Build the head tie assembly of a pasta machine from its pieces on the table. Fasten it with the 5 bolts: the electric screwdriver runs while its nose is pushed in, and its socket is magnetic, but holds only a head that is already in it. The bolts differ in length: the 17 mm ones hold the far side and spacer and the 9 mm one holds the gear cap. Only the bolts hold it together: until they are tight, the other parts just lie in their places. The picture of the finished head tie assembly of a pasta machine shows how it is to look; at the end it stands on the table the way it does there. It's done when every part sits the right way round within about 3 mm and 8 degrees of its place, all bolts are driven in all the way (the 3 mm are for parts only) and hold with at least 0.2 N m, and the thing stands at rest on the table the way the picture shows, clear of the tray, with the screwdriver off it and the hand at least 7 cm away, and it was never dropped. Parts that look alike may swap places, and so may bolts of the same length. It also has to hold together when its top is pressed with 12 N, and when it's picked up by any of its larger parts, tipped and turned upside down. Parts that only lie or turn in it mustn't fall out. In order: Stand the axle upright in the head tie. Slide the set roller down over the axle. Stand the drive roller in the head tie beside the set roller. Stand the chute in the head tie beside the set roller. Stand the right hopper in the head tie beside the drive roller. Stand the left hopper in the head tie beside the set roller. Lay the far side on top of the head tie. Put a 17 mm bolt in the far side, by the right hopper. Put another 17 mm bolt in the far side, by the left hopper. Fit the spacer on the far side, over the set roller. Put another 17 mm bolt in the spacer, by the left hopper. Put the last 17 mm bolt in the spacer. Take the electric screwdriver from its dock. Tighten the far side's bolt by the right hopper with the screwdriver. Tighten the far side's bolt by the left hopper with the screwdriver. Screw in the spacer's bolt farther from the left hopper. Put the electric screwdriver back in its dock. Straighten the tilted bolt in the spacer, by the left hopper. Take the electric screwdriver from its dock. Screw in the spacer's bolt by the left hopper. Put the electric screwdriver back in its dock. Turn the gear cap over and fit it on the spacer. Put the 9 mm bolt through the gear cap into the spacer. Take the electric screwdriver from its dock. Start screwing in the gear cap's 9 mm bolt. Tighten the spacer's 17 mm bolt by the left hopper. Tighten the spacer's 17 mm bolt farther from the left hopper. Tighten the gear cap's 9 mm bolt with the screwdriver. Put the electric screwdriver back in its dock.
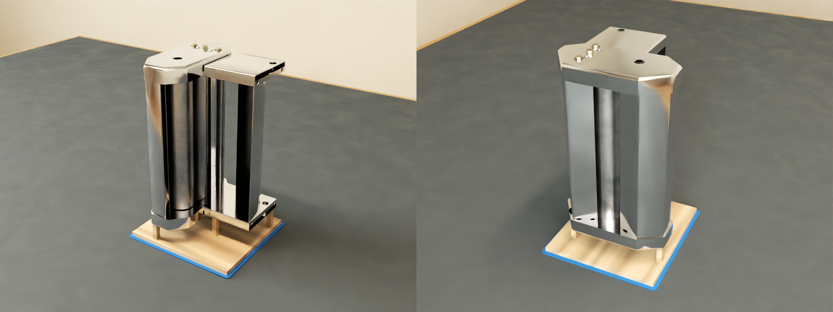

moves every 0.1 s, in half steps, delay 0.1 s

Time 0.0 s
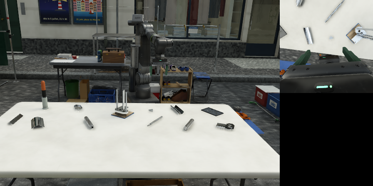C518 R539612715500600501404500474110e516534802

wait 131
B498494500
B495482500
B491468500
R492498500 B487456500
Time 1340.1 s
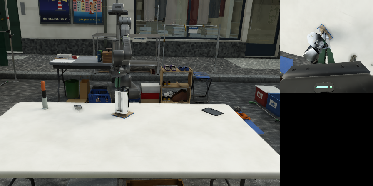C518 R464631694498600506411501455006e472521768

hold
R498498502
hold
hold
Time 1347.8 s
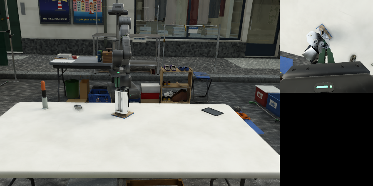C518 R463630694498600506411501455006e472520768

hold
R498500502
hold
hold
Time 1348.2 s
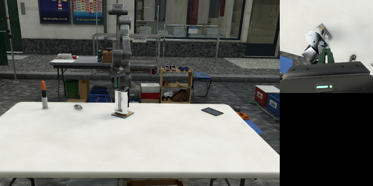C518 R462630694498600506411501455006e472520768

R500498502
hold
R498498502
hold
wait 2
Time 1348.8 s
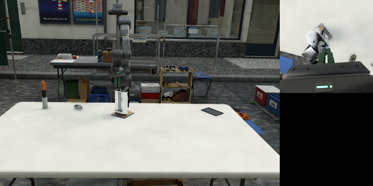C518 R462630694498600506411501455006e472520768

hold
hold
hold
hold
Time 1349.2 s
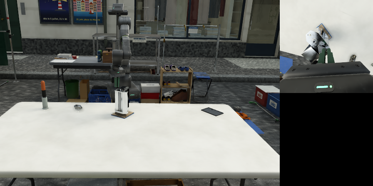C518 R462630694498600506411501455006e472520768

hold
hold
hold
hold
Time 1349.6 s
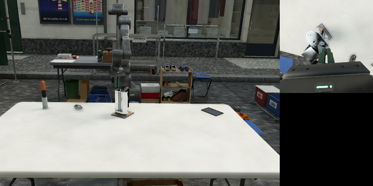C518 R462630694498600506411501455006e472520768

hold
hold
hold
hold
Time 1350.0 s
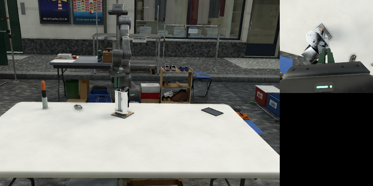C518 R462630694498600506411501455006e472520768

hold
hold
hold
hold
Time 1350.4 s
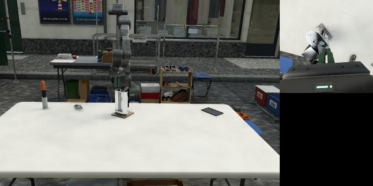C518 R462630694498600506411501455006e472520768

hold
hold
hold
hold
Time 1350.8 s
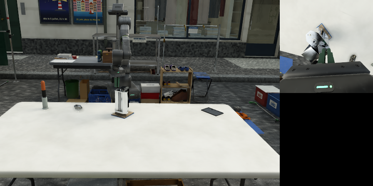C518 R462630694498600506411501455006e472520768

hold
hold
hold
hold
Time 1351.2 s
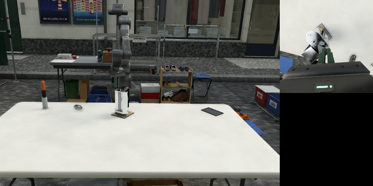C518 R462630694498600506411501455006e472520768

hold
hold
hold
hold
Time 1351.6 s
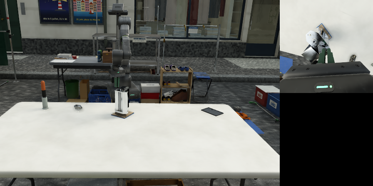C518 R462630694498600506411501455006e472520768

hold
hold
hold
hold
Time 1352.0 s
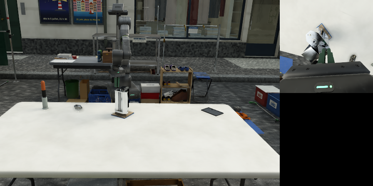C518 R462630694498600506411501455006e472520768

hold
hold
hold
hold
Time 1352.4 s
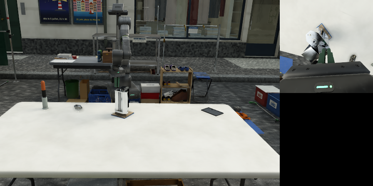C518 R462630694498600506411501455006e472520768

hold
hold
hold
hold
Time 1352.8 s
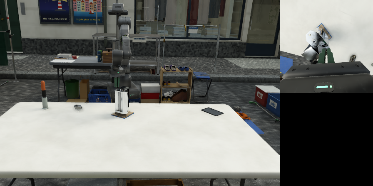C518 R462630694498600506411501455006e472520768

hold
hold
hold
hold
hold
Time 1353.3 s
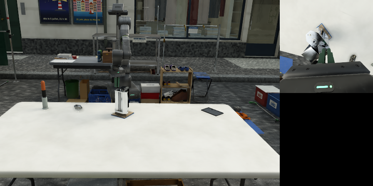C518 R462630694498600506411501455006e472520768

hold
hold
hold
hold
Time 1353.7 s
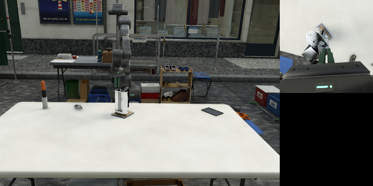C518 R462630694498600506411501455006e472520768

hold
hold
hold
hold
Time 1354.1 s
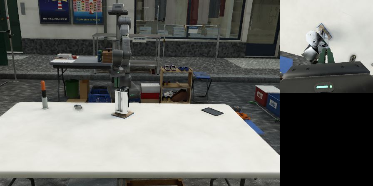C518 R462630694498600506411501455006e472520768

hold
hold
hold
hold
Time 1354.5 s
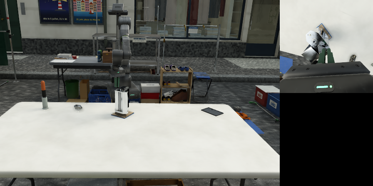C518 R462630694498600506411501455006e472520768

hold
hold
hold
hold
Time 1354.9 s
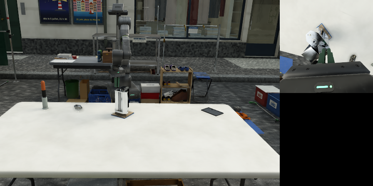C518 R462630694498600506411501455006e472520768

hold
hold
hold
R500500500
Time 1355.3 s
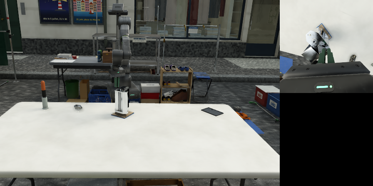C518 R462630694498600506411501455006e472520768

R502500500
hold
hold
R502498502
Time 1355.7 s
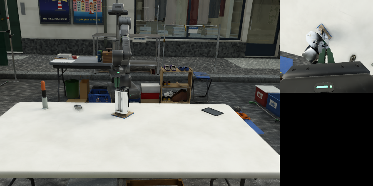C518 R462630694498600506411501455006e472521768

hold
hold
R502500500
hold
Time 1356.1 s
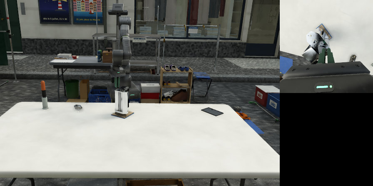C518 R463630694498600506411501455006e472521768

hold
hold
hold
hold
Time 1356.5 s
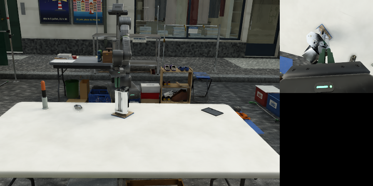C518 R463631694498600506411501455006e472521767

hold
hold
hold
hold
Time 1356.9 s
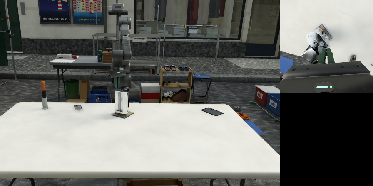C518 R463631694498600506411501455006e472521767

hold
hold
hold
hold
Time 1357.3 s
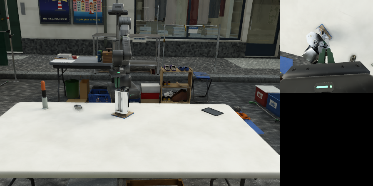C518 R463631694498600506411501455006e472521767

hold
hold
hold
hold
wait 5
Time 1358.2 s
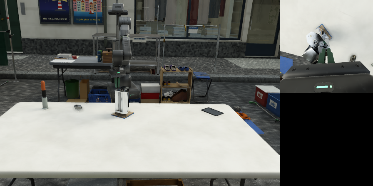C518 R463631694498600506411501455006e472521767

hold
hold
hold
hold
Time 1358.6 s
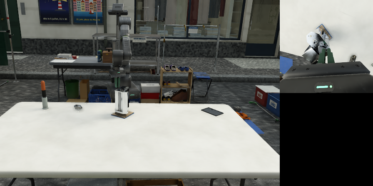C518 R463631694498600506411501455006e472521767

hold
hold
hold
hold
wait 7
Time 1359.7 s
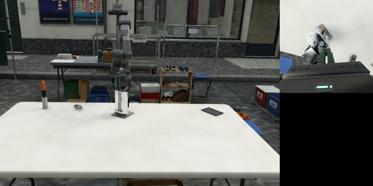C518 R463631694498600506411501455006e472521767

hold
hold
hold
hold
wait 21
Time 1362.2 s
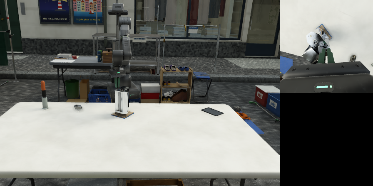C518 R463631694498600506411501455006e472521767

hold
hold
hold
hold
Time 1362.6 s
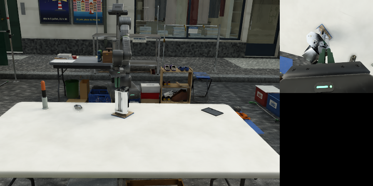C518 R463631694498600506411501455006e472521767

R500500504
R500502504498498500500
R500504504
R500504502
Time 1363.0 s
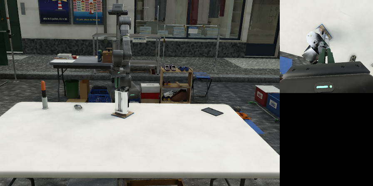C518 R463631694498600505411500455006e472521768

R500504502
hold
R500502502
hold
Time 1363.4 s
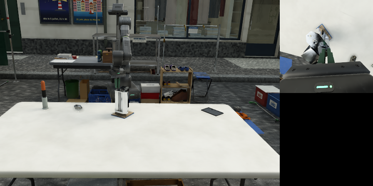C518 R463632694498600505411500455006e472521767

R498502502
hold
R500500502
R500502502
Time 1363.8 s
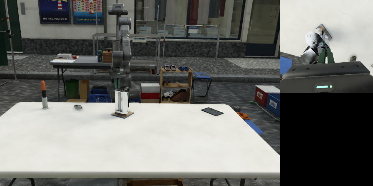C518 R463633694498600505411500455006e472521767

hold
R500498502
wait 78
R500500502
R500502502
hold
hold
hold
hold
hold
hold
hold
hold
hold
hold
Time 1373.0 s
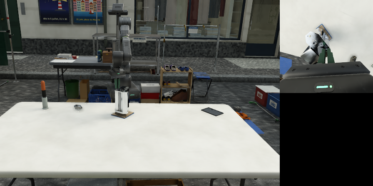C518 R463633694498600505411500455006e472521767

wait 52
R500502502
hold
hold
R502502502
hold
R500502504
hold
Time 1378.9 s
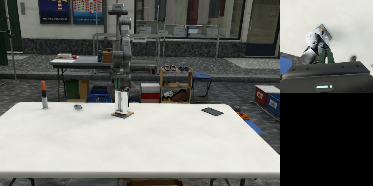C518 R463633694498600505411500455006e472521767

hold
R498500502
R498500500
hold
R500502498
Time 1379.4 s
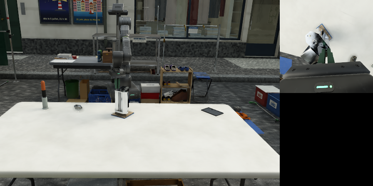C518 R463633694498600505411500455006e472521767

hold
R502500500
R504500500
R504502502500500500500
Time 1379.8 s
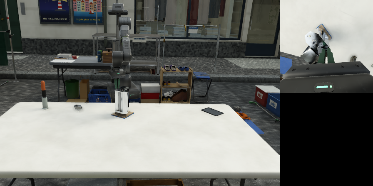C518 R463633694498600505411500455006e472521767

hold
R502502504
R500502504
R498500502
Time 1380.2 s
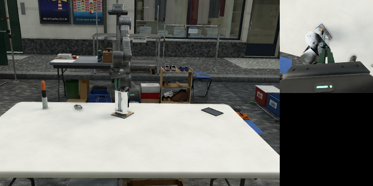C518 R463633694497600505411500455006e472521767

hold
R498502500
R500502500
R502502502
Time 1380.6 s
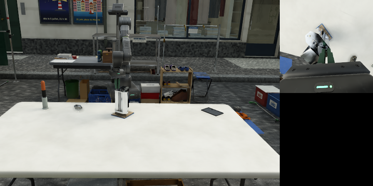C518 R463633694498600505411500455006e472521766

R504500502
hold
R502502502
R502502502
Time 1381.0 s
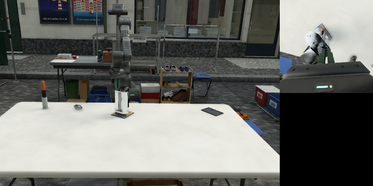C518 R463633694497600506411500455006e472521766

hold
hold
hold
hold
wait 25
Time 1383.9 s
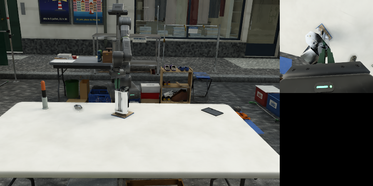C518 R463633694497600505411500455006e472521767

hold
hold
hold
hold
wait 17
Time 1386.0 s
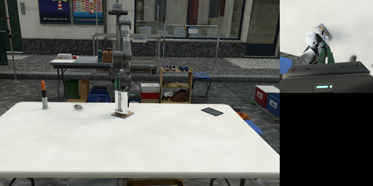C518 R463633694497600505411500455006e472521767

hold
hold
hold
hold
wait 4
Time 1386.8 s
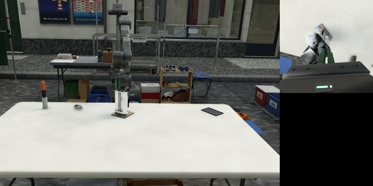C518 R463633694497600505411500455006e472521766

hold
hold
hold
hold
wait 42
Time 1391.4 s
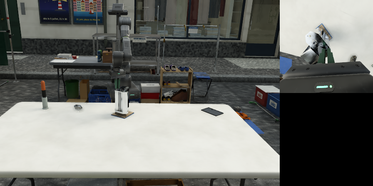C518 R463633694497600505411500455006e472521766

hold
hold
hold
hold
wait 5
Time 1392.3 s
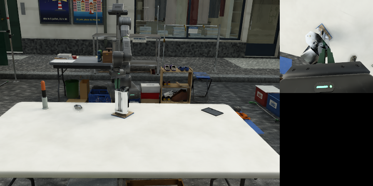C518 R463633694497600505411500455006e472521766

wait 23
R502500502
hold
hold
R502502500
hold
R502500500
hold
R502500498498506500500
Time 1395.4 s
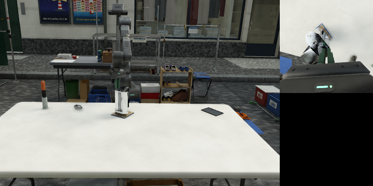C518 R463633694497600506411500455006e472521766

R502502498498512500500
R502500498500518500500
R500500498500524498500
R500502498498532498500
